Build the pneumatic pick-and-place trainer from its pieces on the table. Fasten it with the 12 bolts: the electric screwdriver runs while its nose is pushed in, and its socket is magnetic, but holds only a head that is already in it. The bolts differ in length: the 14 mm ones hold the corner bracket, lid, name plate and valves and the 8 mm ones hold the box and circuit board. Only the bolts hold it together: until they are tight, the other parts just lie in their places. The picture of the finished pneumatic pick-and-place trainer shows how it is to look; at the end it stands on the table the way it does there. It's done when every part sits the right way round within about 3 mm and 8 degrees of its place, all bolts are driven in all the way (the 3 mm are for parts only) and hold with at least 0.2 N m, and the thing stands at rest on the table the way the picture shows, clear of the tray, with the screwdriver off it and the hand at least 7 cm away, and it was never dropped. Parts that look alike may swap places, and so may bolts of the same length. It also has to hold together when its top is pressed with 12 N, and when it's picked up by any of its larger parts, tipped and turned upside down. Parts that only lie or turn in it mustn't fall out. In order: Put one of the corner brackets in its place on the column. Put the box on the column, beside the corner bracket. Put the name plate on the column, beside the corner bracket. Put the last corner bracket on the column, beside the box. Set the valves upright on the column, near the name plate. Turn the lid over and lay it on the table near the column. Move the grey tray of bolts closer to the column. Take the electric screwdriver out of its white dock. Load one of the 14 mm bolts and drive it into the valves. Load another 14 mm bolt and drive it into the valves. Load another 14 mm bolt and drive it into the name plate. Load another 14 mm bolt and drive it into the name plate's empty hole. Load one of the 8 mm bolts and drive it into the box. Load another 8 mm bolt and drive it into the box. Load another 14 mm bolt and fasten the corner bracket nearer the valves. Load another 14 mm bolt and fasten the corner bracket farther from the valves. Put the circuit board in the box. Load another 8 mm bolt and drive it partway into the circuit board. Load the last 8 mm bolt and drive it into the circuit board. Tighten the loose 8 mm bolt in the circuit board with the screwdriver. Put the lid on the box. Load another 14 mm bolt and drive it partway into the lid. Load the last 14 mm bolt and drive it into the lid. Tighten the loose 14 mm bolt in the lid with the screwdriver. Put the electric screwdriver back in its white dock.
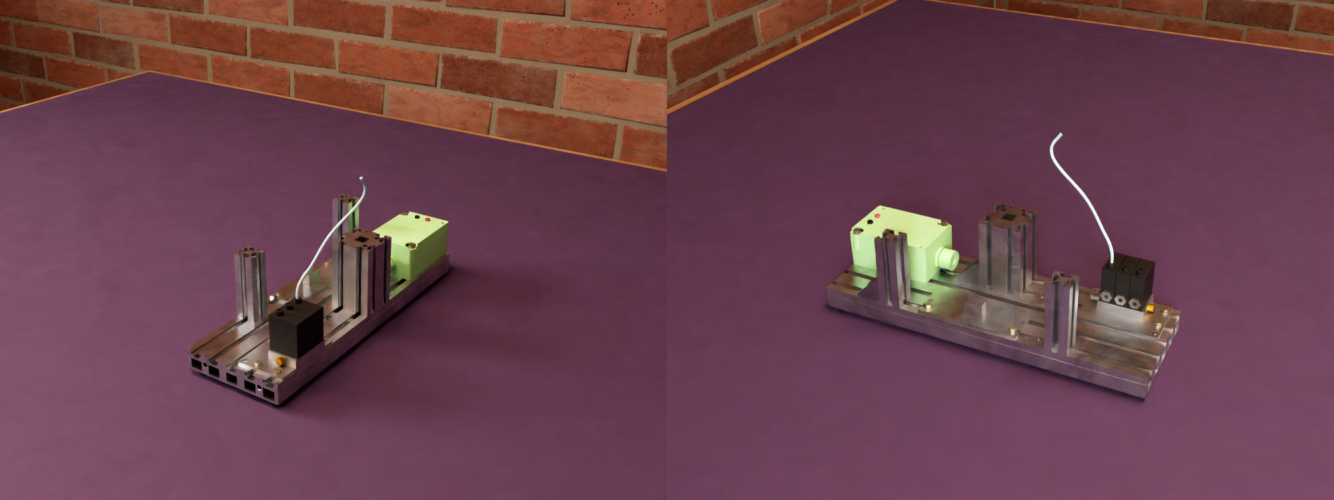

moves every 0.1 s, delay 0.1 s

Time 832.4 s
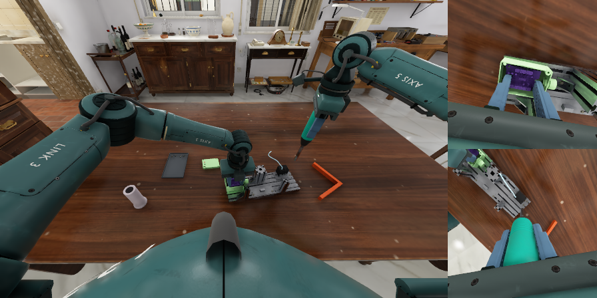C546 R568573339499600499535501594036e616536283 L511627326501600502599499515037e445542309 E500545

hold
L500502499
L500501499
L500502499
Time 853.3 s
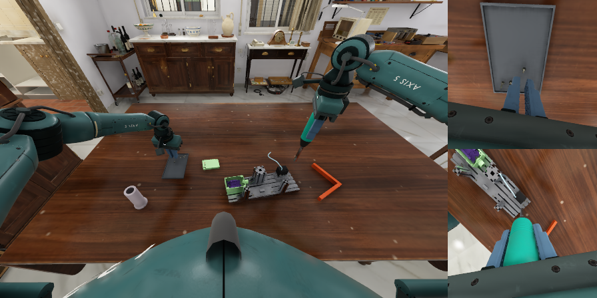C546 R568574339499600499535501594036e616537283 L442631366500600505402499518010e411545302 E500545

L500498500494500501500
L500499500498500500503
L500500500500500500503
L500500500500500500496
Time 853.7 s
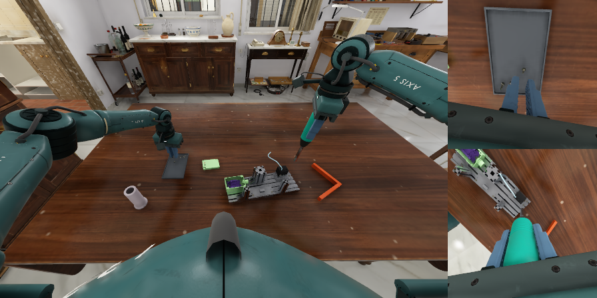C546 R568574339499600499535501594036e616537283 L442630366499600500402499518013e414546303 E500545

hold
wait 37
L500501500
L500503500
L500506499
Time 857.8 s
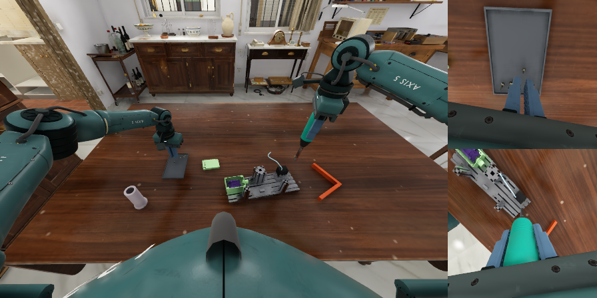C546 R568574339499600499535501594036e616537283 L442631366499600499402499518008e414546303 E500545

L500510498
L500512498
L500512499
L500509500
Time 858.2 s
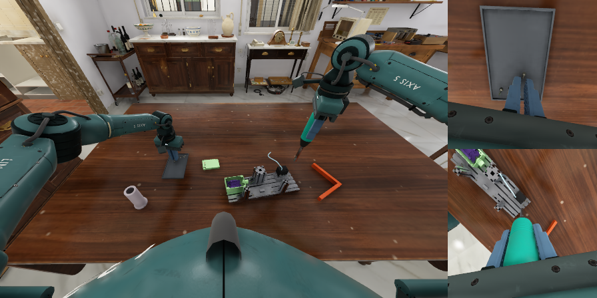C546 R568574339499600499535501594036e616537283 L442635365499600499402499518008e415549303 E500545

L499506500
L499504500
L500503500
L500502500500500500492
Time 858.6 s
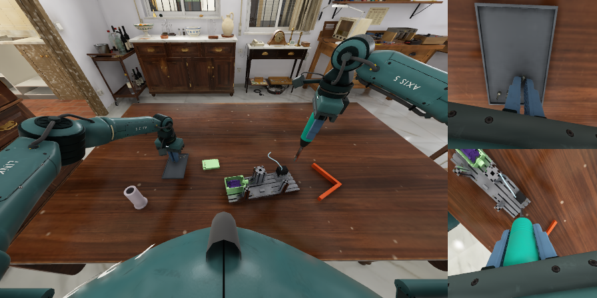C546 R568574339499600500535501594036e616537283 L442637365499600499402499518008e415550303 E500545

hold
hold
hold
R498499501500501500500 L500500499
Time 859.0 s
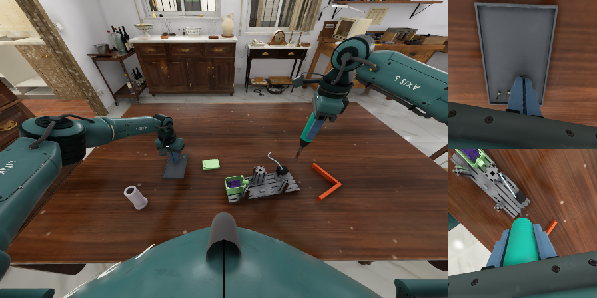C546 R568574339499600500535501594036e616537283 L442637365499600499402499518002e415550303 E500545

R493499503500502500500 L500498499
R485499507500505500500 L500493500
R474498512500508500500 L501487500500499500500
R464498517500511500500 L506483500498497498500
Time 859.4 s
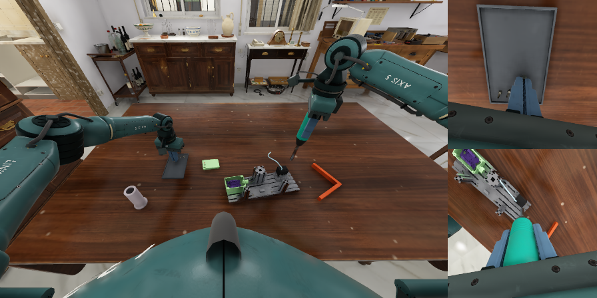C546 R562574342499600499541501591036e611537288 L442635365499600499402499518002e414548303 E500545

R456499520500514500500 L514483498494492494500
R451499522501516500500 L524485497491485490500
R450499523501516500500 L534490496487478486500
R450499523500516500500 L542494495484473482500
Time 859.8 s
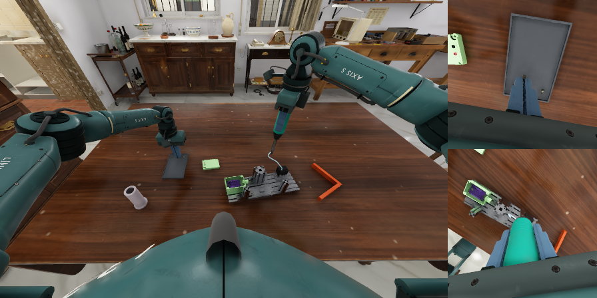C546 R542574351499600500560501580036e596536300 L451629364513598489401513497002e418549304 E500545

R450500523500516500500 L547496495482470480500
R453501521501515500500 L548495496481470480500
R458503519501513500500 L549494497481469480500
R467506515501510500500 L549494498481469480500
